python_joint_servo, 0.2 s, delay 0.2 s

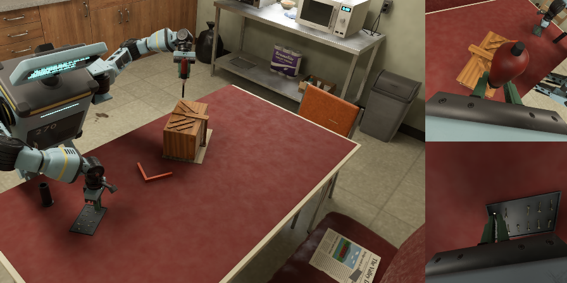R joints 132 14 -123 98 99 -59 -137, 480 -57 22, 0 -1 -100, 58 -81 1, 6. L joints 113 121 -63 88 137 -94 -65, 262 627 325, 51 -49 -71, -68 -73 1, 33. Torso joints 361. Base. Camera 1482 -586 1174, -51 63 -59, 73 68 8
right.servo_j([2.311, 0.249, -2.148, 1.716, 1.722, -1.035, -2.393])
right.gripper.move(0.006)
left.servo_j([1.965, 2.115, -1.107, 1.531, 2.390, -1.641, -1.139])
left.gripper.move(0.033)
torso.move(0.361)
base.move(0.000, 0.000, 0.000)

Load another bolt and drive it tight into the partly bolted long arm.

right.servo_j([2.307, 0.246, -2.148, 1.710, 1.720, -1.035, -2.394])
right.gripper.move(0.008)
left.servo_j([1.967, 2.119, -1.112, 1.535, 2.391, -1.639, -1.141])
left.gripper.move(0.023)
